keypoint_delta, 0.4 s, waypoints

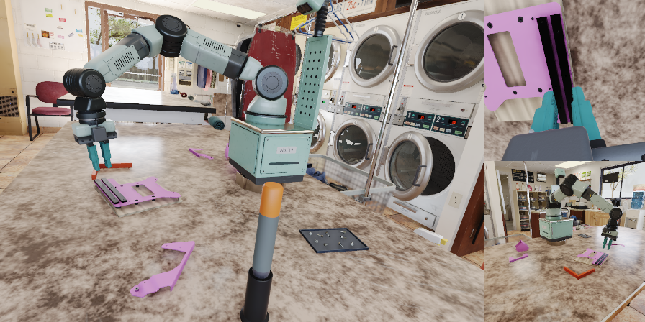R -375 262 721, 10 99 8, -72 13 -68, 20. Camera 371, 3 28 96, 99 -10 0

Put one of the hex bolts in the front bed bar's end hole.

R569505462506500486523498487
